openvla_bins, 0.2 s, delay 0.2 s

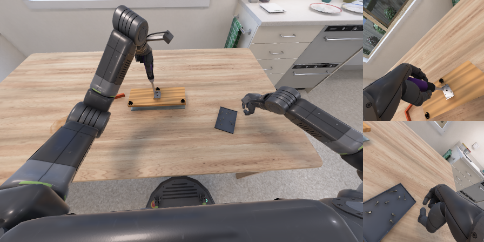R 318 -54 622, -1 53 85, 5 -85 53, 1, tips 17 35 106, 18 59 108, 6 44 74, -10 40 66, -21 39 59. L -147 -228 555, -8 59 80, 8 81 -58, 22, tips 20 -28 124, 24 -66 126, 5 -64 125, -10 -43 56, -22 -42 51. Base. Head -3 53. Camera 554, 0 -53 -85

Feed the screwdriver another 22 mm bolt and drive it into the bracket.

128 128 128 128 128 128 4 128 128 128 128 128 128 128 128 128 128 128 128 128 128 128 126 128 127 128 131 126 19 128 128 128 128 128 128 128 128 128 128 128 128 128 128 128 128 128 128 128 128
